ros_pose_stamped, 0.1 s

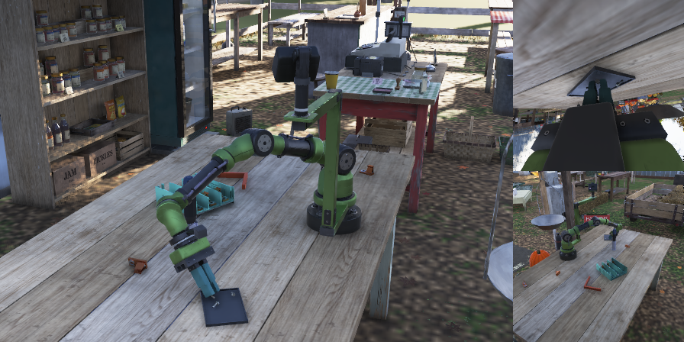R 180 541 25, -58 20 -79, -32 -95 0, 8. Camera -346 1702 771, 32 -89 -33, -94 -34 1
pose: {position: {x: 0.1798, y: 0.5407, z: 0.0248}, orientation: {x: -0.933, y: 0.154, z: 0.321, w: 0.052}}
gripper: {position: 0.0082}

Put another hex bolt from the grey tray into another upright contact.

pose: {position: {x: 0.1739, y: 0.5425, z: 0.0408}, orientation: {x: -0.933, y: 0.154, z: 0.321, w: 0.053}}
gripper: {position: 0.0000}
